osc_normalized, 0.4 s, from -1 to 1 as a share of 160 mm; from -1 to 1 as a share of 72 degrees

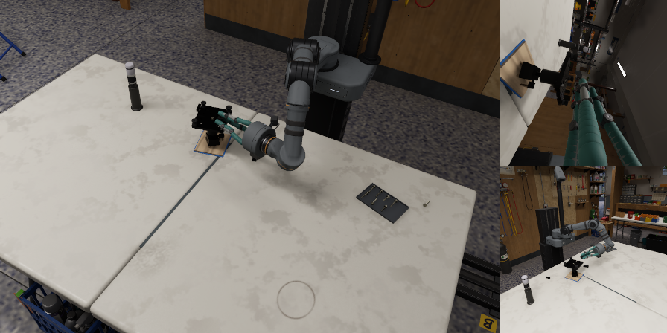R 538 -162 174, -27 -96 -9, 78 -27 56, 19. Base. Camera 1529 415 1098, -64 -30 -71, -46 89 4

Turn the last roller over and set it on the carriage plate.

[0.007, 0.018, -0.132, -0.012, 0.047, 0.008, 1.00, 0.000, 0.000, 0.000]
